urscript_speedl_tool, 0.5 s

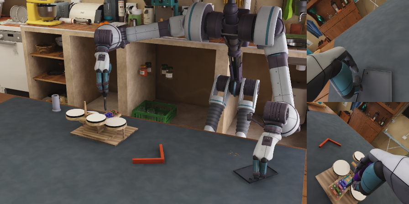R -233 572 1643, 1 100 -1, -10 -1 -99, 24, tips 22 36 152, 33 80 155, 9 82 154. L 405 759 1164, 0 100 0, 41 0 91, 3, tips 24 -42 133, 27 -75 136, 8 -54 93. Base. Camera 1547, 0 37 93, 100 0 0

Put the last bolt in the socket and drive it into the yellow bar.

speedl(in_tool([0.000, -0.001, -0.006, 0.00, 0.00, 0.00]), a=5) # right
rq_move(235) # right
set_thumb([0.000, 0.000, 0.000]) # right
set_index([0.000, 0.000, 0.000]) # right
set_middle([0.000, 0.000, 0.000]) # right
speedl(in_tool([0.003, 0.000, 0.000, 0.00, 0.00, 0.00]), a=5) # left
rq_move(250) # left
set_thumb([0.000, 0.000, 0.000]) # left
set_index([0.000, 0.000, 0.000]) # left
set_middle([0.000, 0.000, 0.000]) # left
set_base([0.000, 0.000, 0.000])
